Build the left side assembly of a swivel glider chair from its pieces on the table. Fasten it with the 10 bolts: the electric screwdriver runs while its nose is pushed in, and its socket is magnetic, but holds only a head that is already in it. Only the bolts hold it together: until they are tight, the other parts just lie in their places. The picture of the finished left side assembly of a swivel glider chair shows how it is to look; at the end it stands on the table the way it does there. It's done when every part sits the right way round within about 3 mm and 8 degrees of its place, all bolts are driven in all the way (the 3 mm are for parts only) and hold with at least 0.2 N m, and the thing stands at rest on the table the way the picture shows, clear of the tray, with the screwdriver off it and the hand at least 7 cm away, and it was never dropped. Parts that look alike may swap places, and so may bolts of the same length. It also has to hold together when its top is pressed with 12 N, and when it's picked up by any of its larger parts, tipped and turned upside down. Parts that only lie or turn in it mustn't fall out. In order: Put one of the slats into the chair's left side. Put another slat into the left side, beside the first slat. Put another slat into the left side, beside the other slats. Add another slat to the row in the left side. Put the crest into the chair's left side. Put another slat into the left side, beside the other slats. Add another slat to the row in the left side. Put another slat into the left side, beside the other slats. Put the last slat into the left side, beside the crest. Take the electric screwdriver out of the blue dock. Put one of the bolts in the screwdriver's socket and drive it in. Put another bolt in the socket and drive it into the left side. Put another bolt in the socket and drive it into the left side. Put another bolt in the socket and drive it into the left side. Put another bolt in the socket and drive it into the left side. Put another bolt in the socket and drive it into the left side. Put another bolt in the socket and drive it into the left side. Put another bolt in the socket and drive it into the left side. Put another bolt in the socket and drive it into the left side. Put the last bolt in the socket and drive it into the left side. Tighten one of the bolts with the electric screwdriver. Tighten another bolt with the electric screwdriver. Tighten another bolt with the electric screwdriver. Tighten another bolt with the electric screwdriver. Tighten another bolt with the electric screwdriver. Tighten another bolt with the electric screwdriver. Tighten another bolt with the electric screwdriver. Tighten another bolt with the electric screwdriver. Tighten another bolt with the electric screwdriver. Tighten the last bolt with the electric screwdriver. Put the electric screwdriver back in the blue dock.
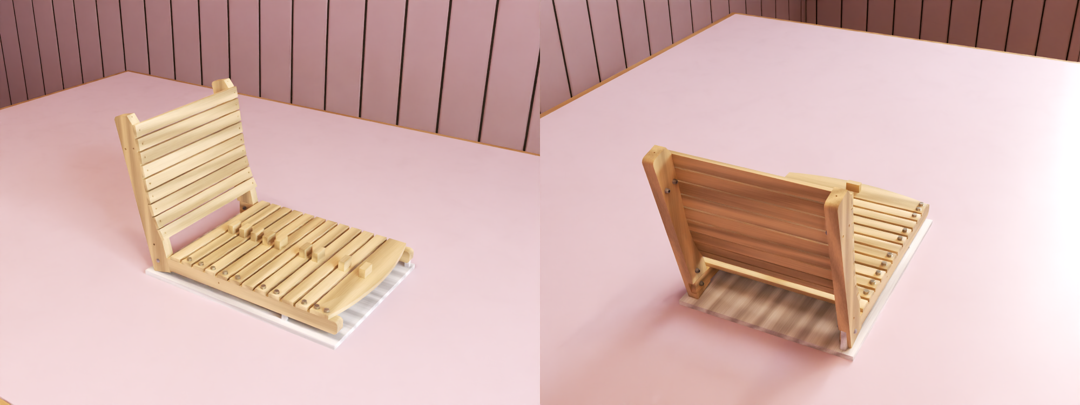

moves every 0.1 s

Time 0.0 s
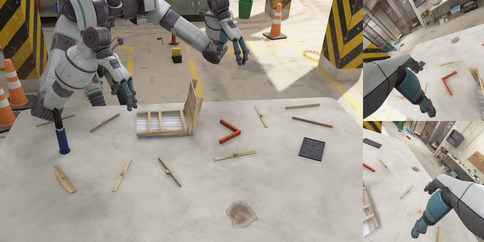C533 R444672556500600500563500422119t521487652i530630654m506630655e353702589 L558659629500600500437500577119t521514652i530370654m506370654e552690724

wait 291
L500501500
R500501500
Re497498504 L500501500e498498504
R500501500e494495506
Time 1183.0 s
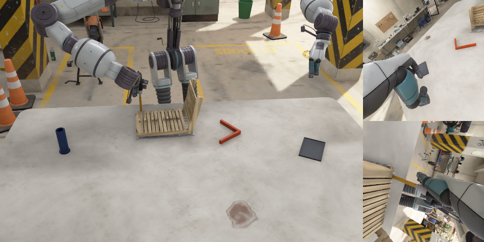C533 R466703641575544550438518576000t586617597i531558600m507549586e354619636 L659684632500600500533500594016t524467633i526416635m509445593e665605766

hold
hold
R499500500
hold
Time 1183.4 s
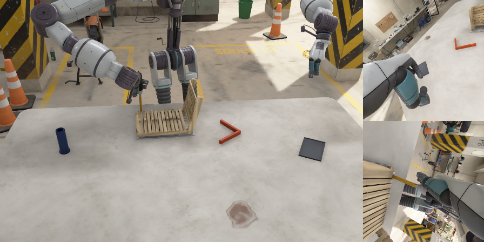C533 R466703641574544550438518576000t586617597i531558600m507549586e354619636 L659684632500600500533500594016t524467633i526416635m509445593e665605766

R500501500
hold
R501501500
R501502500
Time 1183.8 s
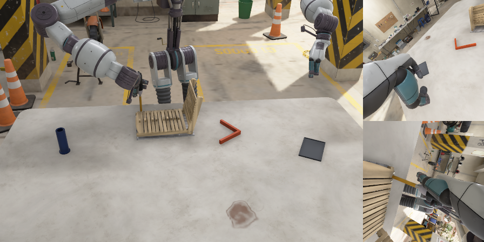C533 R466703641574545550438518576000t586617597i531558600m507549586e355619636 L659685632500600500533500594016t524467633i526416635m509445593e665605766

R500503500
R499503500
R500504500
R500504500
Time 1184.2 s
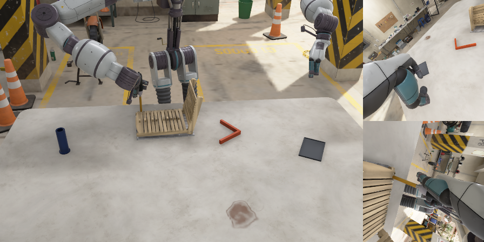C533 R466704641574545550438518576000t586617597i531558600m507548586e355620636 L659684632500600500533500594016t524467633i526416635m509445593e665605766

R499504500
hold
hold
hold
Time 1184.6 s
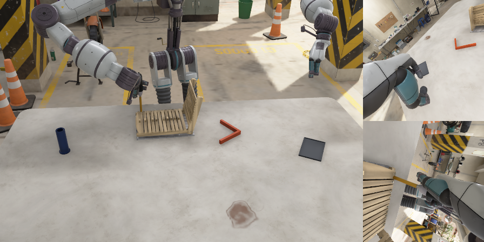C533 R466705641574545550438518576000t586617597i531558600m507548586e355620636 L659685632500600500533500594016t524467633i526416635m509445593e665605766

hold
hold
R499503500
hold
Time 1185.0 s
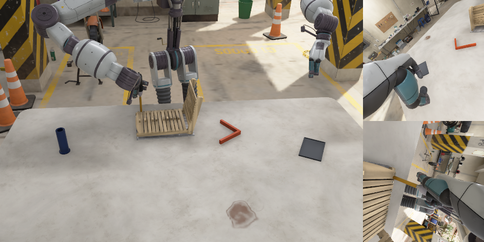C533 R466705641574545550438518576000t586617597i531558600m507548586e355620636 L659685632500600500533500594016t524467633i526416635m509445593e665605766

hold
hold
hold
hold
